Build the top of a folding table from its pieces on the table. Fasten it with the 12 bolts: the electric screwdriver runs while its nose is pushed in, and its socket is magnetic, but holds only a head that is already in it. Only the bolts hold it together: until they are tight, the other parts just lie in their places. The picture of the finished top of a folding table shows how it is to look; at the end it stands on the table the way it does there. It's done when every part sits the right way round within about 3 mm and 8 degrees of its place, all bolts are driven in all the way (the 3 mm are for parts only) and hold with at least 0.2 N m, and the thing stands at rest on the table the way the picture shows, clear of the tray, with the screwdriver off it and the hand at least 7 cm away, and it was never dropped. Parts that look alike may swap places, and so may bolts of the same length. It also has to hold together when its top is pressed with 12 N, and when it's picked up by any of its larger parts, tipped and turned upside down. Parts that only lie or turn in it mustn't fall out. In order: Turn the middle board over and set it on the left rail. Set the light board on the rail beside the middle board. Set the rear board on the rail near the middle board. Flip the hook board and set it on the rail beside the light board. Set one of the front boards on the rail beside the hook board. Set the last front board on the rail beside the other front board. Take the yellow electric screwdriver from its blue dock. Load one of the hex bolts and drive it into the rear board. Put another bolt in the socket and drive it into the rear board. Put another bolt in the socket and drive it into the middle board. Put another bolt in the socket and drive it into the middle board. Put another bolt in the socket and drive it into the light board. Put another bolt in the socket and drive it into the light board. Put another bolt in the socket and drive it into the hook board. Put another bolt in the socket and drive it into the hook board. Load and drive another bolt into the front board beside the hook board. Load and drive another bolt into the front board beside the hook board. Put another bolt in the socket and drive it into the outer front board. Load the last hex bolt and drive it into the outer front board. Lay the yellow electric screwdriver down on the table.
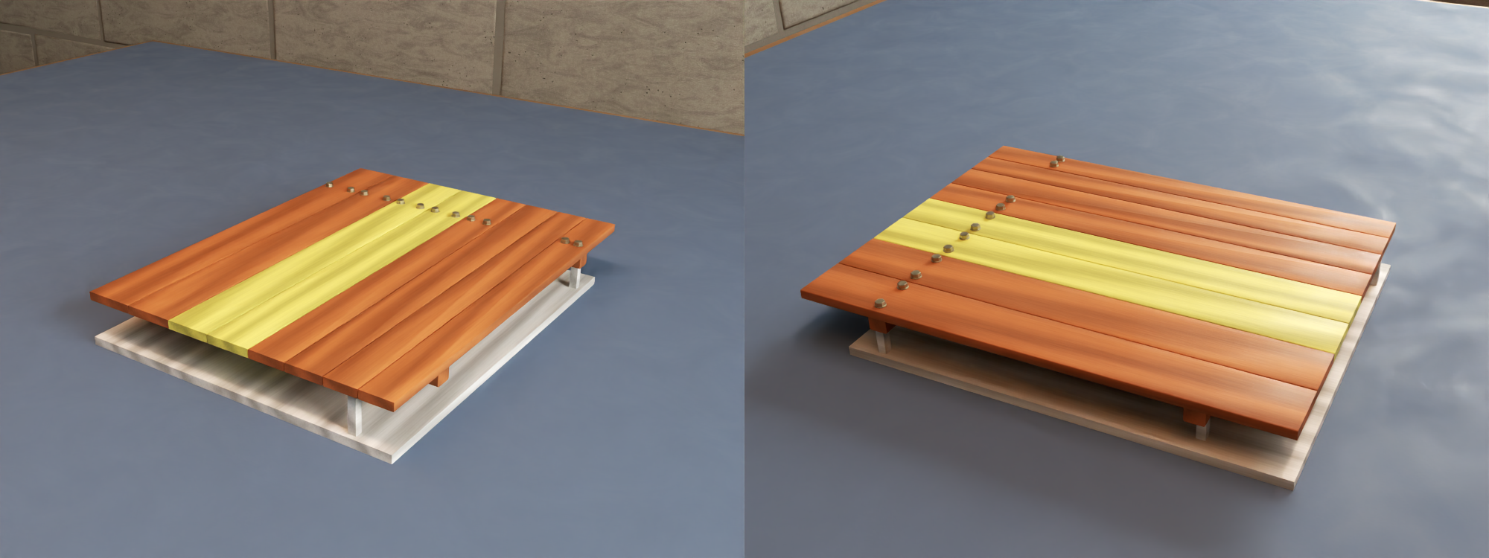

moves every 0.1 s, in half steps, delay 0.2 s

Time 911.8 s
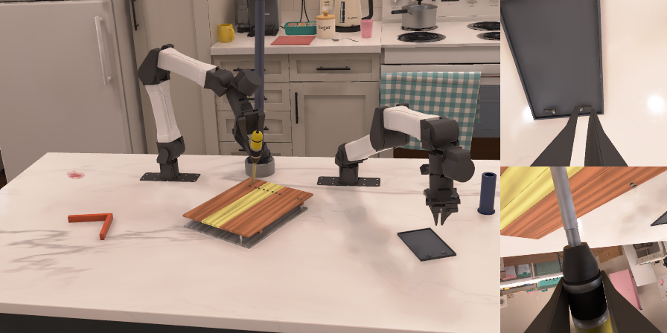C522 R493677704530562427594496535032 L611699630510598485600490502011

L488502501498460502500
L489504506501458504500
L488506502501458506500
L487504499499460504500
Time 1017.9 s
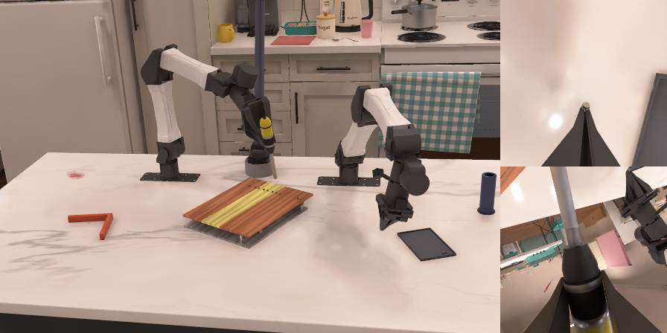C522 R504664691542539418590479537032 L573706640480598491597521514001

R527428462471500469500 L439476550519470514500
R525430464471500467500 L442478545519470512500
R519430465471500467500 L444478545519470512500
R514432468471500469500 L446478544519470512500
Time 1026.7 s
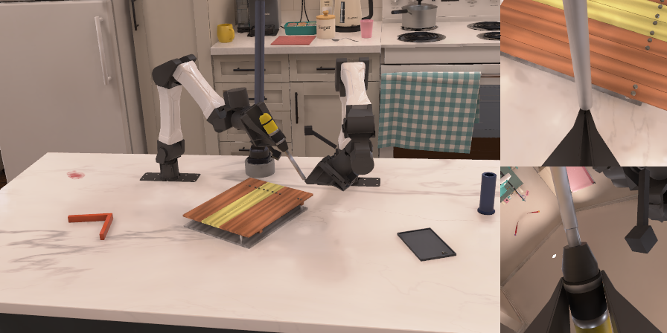C522 R512656673549488413578461549032 L529686673444581514541513590001

R505468503496504491500 L499490506516480499500
R505468503498504490500 L498488511514480499500
R504466501498506490500 L497486507507482503500
R504468501500510490500 L495484505497482507500
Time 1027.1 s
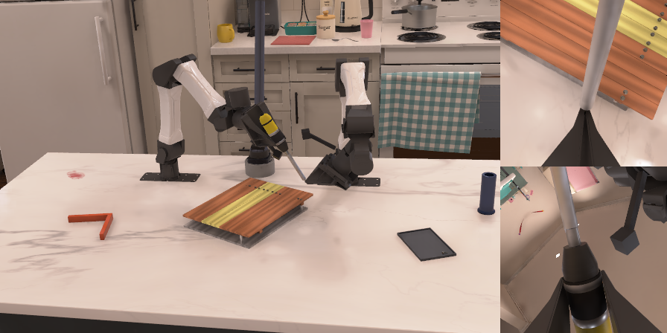C522 R512656673547489412579461547032 L530686674447583518529497596001

R504468501502514489500 L493484504494484509500
R504468499502514491500 L495484503492484510500
R503470497502514491500 L494484501492484510500
R503472497502514491500 L494484499491484508500
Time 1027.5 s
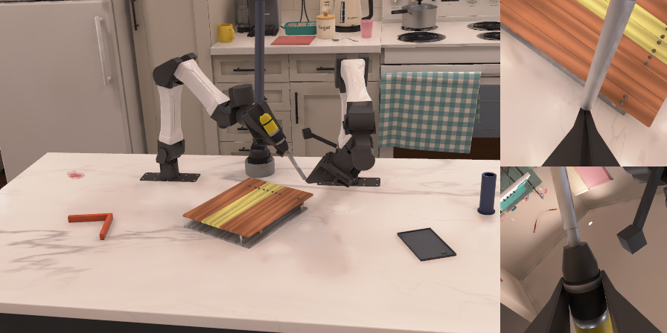C522 R512656673539493408582457538032 L530686674445583511516497599001

R503472497502514489500 L494486499491484508500
R503474497502514491500 L492486500490486510500
R504474499504514491500 L492488502490486510500
R504474499504514491500 L490486502490486510500
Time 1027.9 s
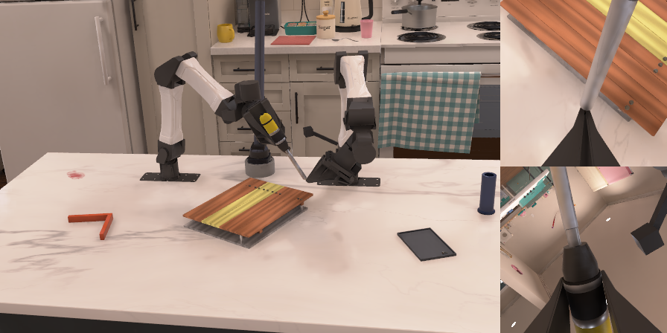C522 R511656673531498405585455529032 L530685674443582501507503600001

R504474499504514489500 L494486501490486508500
R506472499502514489500 L498486498489484506500
R506474499502514491500 L496486499489486506500
R506474499502514491500 L497486497490486508500
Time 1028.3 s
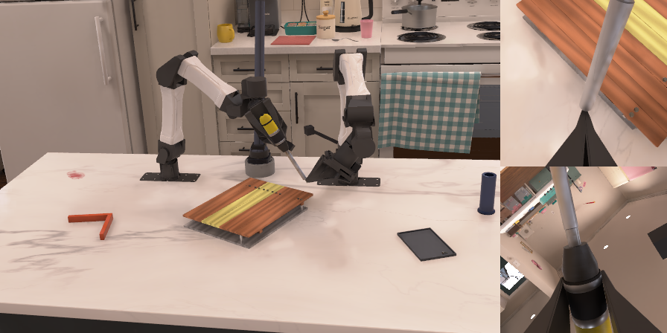C522 R511656673519504402587453515032 L530685674441580489495510599000

L491488498493494508500
R506472501494496491500 L490490500499506506500
R504466499488492490500 L494494499503510503500
R504454501487494486500 L498498502504506499500
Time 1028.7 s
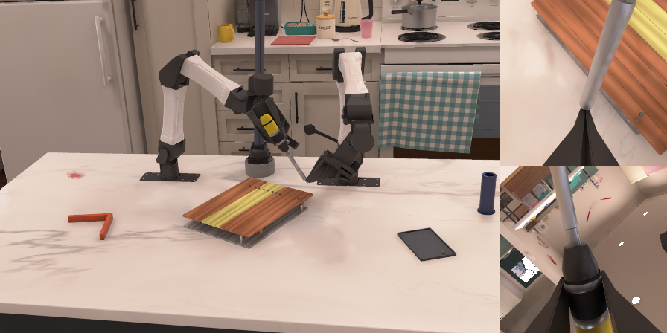C522 R511656672512508401588453507032 L530685674442579482488514598001

R502442500488500482500 L504500501
R498434498486502481500 L505504503502500498500
R497430497 L505506503
R500430498486500481500
hold
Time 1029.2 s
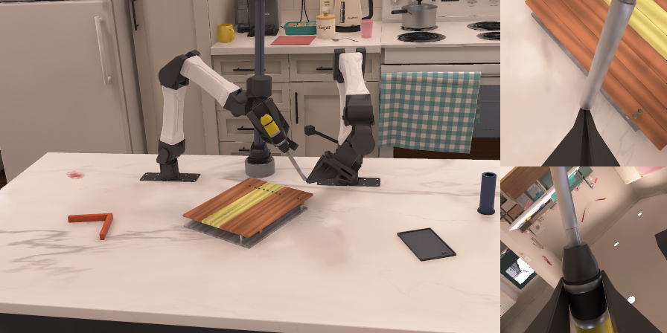C522 R511656672514506401588453509032 L531685674442580485491512599001

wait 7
R500434498 L502504502
R500444500488500482500 L502500502500500500514
R497446497 L504500501500500500512
R497444497488502484500 L502500502
hold
hold
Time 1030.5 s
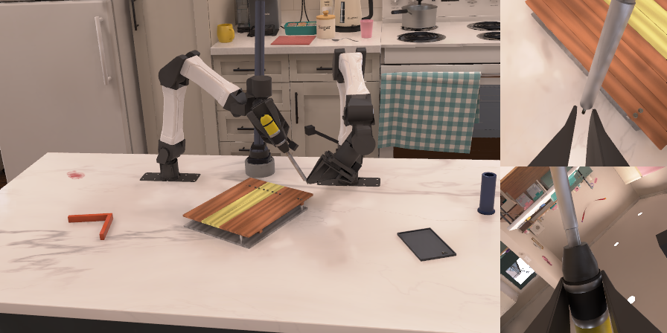C522 R511657672514506401588453510032 L531685673442580485492512599014

R499442496
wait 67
L504498501
L509494502
R500442498 L517488503500502498504
R497440497 L527480500495508497500
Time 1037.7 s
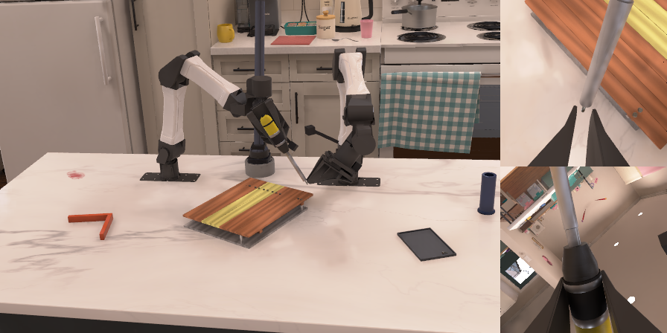C522 R511657672514506401588453509032 L531685674442580485492512599013

R496438499 L530480496491514494512
R494438499 L526490488485522489500
R494436499 L523500483481528488512
R494438501491500486500 L524506479481530486500
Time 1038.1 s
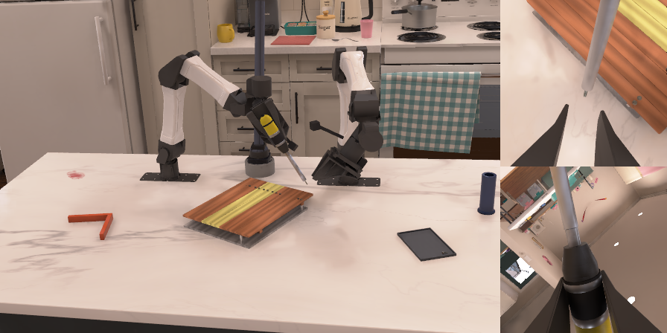C522 R510657672514506401588453509032 L536682674443581485497515599029

R493442506491500488500 L524508479481530486510
R495446507492498491500 L524508480481532486500
R494446509492496491500 L526508480481532486505
R495450515494494493500 L528510478481532486500
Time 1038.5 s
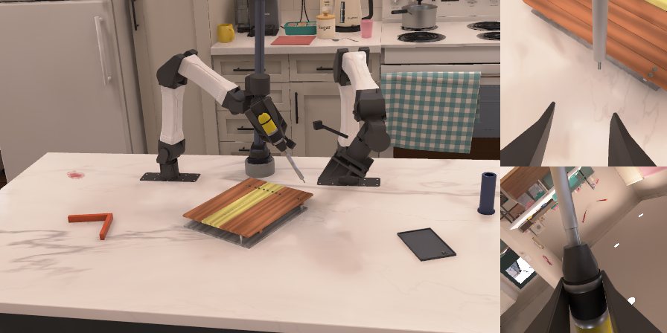C522 R509656673514507401588454509032 L540683670448584485518528594051

R496452519495494495500 L530512477483532485500
R496456521495494495500 L532512477485532485500
R496458521497494495500 L532512477485532485500
R498458519497494495500 L534512478485534485500
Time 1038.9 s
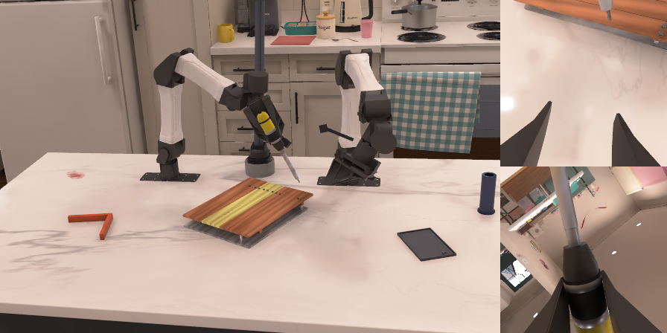C522 R508656676517511402591460511032 L545685666453587484541537583056

R498458519497492495500 L536512478485534485500
R496456521495492495500 L538512478486534484500
R496456521495494495500 L538514478486534484500
R498458519495494495500 L540516477486534484500
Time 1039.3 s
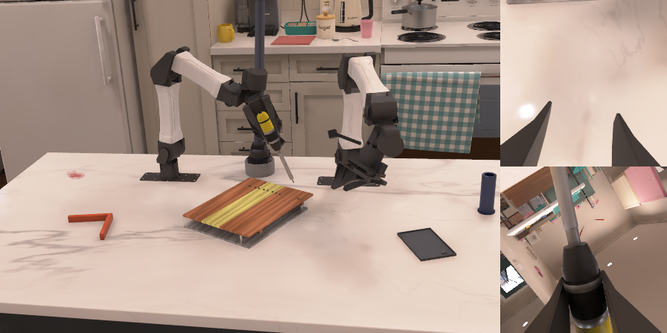C522 R506658680520517404593466514032 L552687661459590484563541566056

R496460519497494495500 L542518479487534486500
R492462522497494495500 L543518481489536486500
R492460522497494495500 L543518481491536486500
R492462520495494495500 L544516478491536486500
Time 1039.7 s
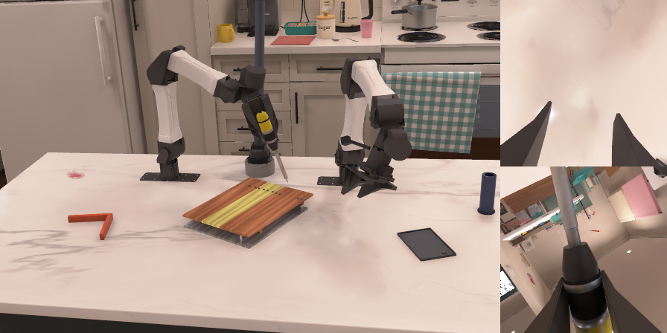C522 R505659685524522405594472517032 L559690656464592484580539545056

R494462520495494495500 L546518478491536486500
R494464520497494497500 L544520478491536486500
R494464520497494497500 L544520478491536486500
R494464518497494497500 L544518478491536486500
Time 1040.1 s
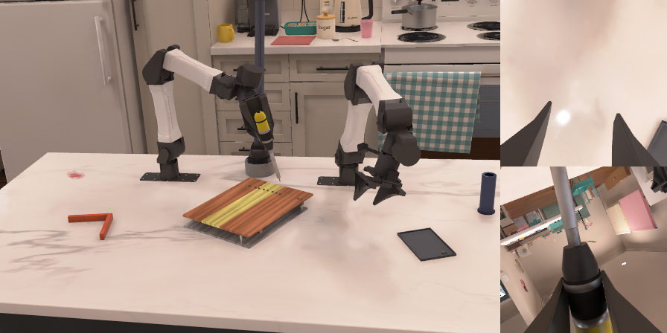C522 R502661690526527407595478520032 L568693652469594486592533521056

R493464516497494495500 L544516478493536485500
R491466516497496495500 L546516476495538487500
R492468518495496497500 L548516475495538487500
R492470520495494497500 L548516477495536487500
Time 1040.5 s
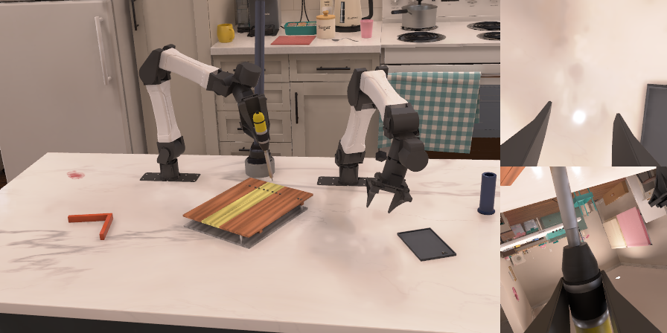C522 R499662694528533410596483524032 L575697648475596486597525498056

R492472520497494497500 L548516477495538487500
R490472521497494497500 L546518476497538486500
R492472518497494497500 L546520476498538488500
R490472519497494497500 L546520476498538488500
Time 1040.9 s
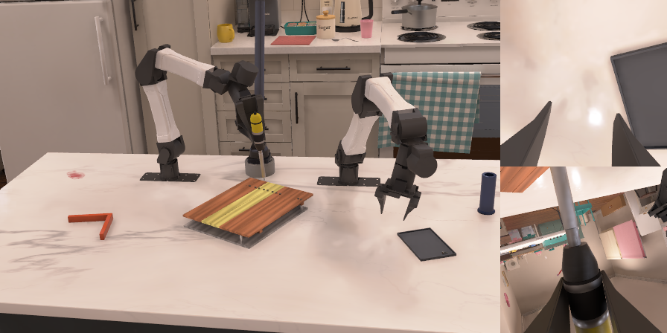C522 R496664699530539413595489528032 L585700643481597487594514469056

R489474517498496498500 L546520476499538488500
R487474517498496498500 L546520476499538488500
R489476517497496497500 L544522478499538488500
R491476514497494497500 L544522478499538488500
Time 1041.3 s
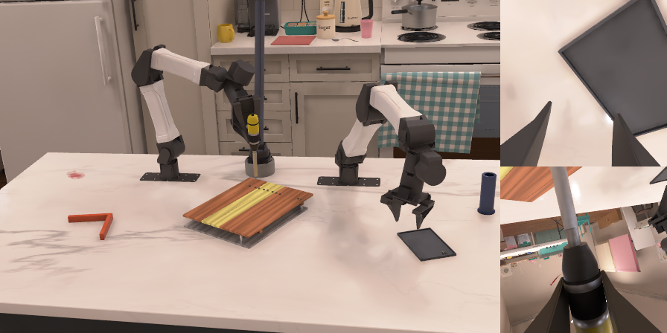C522 R492666704531545416594495533032 L594703637486598489583506445056

R496480509497496495500 L543522481502538489500
R503482503494498491500 L542522479502538489500
R506486499 L542520479504538489500
R509486494491500488500 L542518477504538489500
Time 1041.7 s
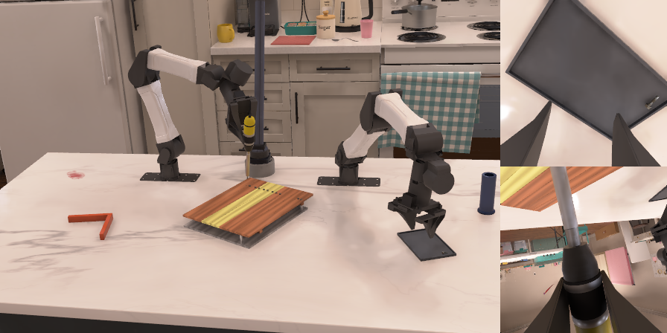C522 R488669708532550420593499536032 L603707633492599491566499425056

R512482491491500488500 L537518482504534491500
R515474493 L528514488503526493500
R514468489 L518510496503518495500
hold
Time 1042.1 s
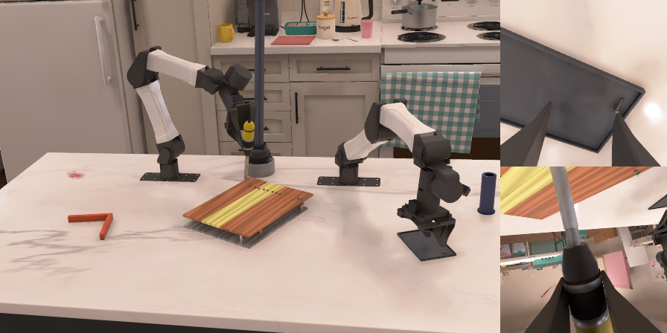C522 R488673709532552421593500538032 L610710628497600493545495411056

hold
hold
hold
L503506505
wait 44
R514472491 L503512503504502499500
R516478488491502488500 L502518502504504499500
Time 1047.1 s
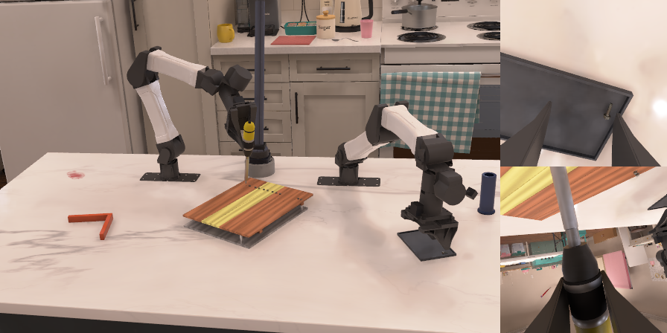C522 R488673709532551421593500538032 L612711627498600493538494407056

R514480489 L507522503502506500500
R516478488491504488500 L506524501502506500500
R512478487 L502520500502506500500
R510478488494502489500
